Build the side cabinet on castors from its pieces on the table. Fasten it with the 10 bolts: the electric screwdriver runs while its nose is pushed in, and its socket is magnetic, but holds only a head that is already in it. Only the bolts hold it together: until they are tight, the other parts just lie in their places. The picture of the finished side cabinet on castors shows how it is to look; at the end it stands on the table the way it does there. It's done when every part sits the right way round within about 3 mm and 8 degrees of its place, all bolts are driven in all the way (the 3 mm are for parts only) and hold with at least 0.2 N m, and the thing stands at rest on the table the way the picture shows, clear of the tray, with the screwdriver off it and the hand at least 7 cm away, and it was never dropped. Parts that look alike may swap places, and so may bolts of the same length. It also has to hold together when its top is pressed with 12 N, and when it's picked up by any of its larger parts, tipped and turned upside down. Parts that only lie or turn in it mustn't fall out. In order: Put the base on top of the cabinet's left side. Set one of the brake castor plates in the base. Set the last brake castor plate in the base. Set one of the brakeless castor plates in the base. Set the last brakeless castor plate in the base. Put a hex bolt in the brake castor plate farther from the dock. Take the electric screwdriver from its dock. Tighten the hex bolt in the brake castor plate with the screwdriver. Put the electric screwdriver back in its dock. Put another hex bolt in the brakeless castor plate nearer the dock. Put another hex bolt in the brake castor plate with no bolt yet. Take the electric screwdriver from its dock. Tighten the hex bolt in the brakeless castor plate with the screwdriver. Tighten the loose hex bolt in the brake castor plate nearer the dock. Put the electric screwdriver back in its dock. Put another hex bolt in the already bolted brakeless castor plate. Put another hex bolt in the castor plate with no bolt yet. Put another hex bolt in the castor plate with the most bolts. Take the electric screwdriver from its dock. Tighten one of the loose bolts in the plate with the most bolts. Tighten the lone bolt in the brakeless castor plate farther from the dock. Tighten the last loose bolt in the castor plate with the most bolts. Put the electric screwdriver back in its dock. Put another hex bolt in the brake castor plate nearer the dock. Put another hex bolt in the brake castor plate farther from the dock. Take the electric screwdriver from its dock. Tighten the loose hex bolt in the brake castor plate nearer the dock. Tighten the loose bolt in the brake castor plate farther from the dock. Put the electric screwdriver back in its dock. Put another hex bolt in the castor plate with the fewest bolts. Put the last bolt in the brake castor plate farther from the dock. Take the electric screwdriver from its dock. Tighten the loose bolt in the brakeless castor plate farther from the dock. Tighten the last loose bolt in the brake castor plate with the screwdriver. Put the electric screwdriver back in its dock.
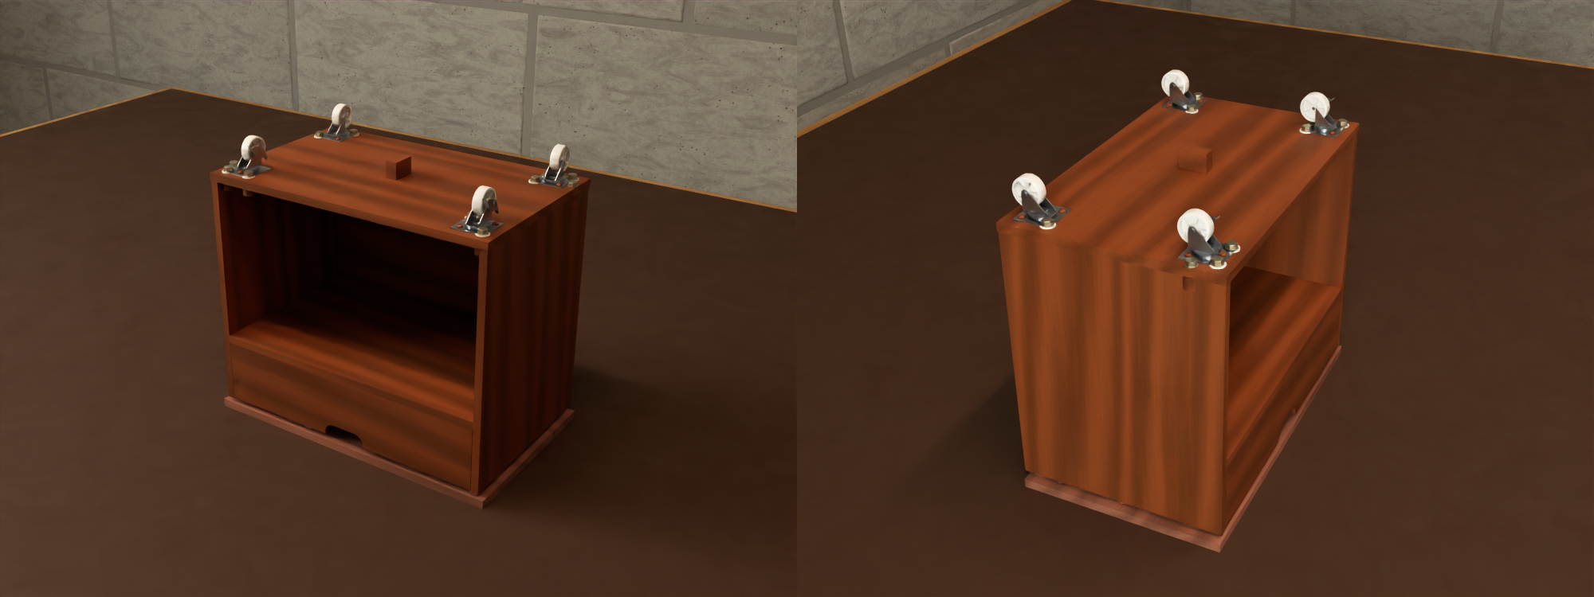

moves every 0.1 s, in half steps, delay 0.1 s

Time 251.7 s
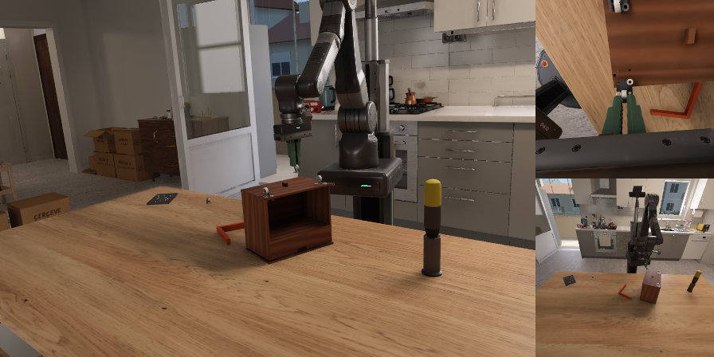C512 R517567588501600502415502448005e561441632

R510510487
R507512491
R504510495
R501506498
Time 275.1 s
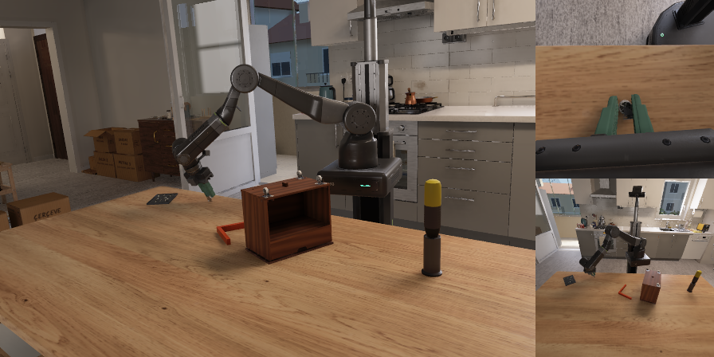C512 R435614696536588530578489439017e480501663

R499494502529490485500
R497494500529490485500
R497494500531490486500
R497496500531490489500
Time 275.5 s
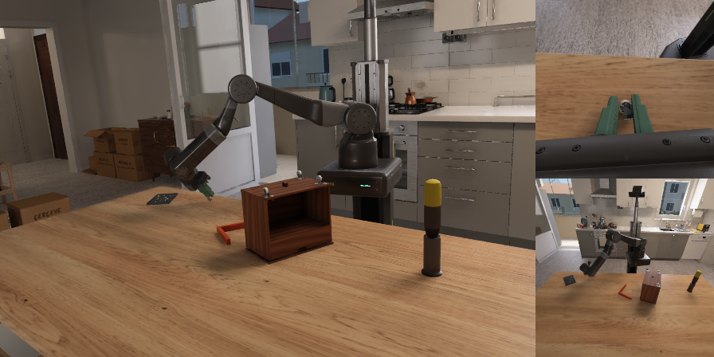C512 R434613696543574551582492443017e477510656

R499496502530492490500
R497496500529494492500
R499496502525494494500
R500498503521496496500
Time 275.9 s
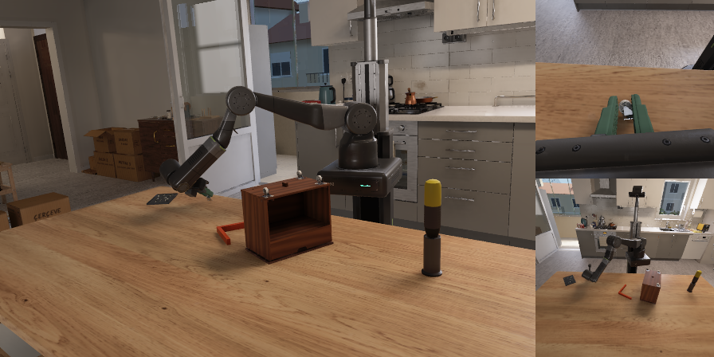C512 R433612696545557569585498447017e475519651

R500500503515496497500
R500504500510498497500
R500504500
R503504500
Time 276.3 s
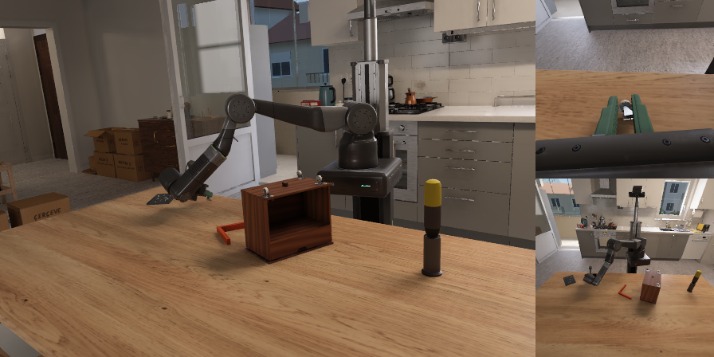C512 R432613696544547576586501449017e475525649

R504504501
R502504501
R502502501
hold
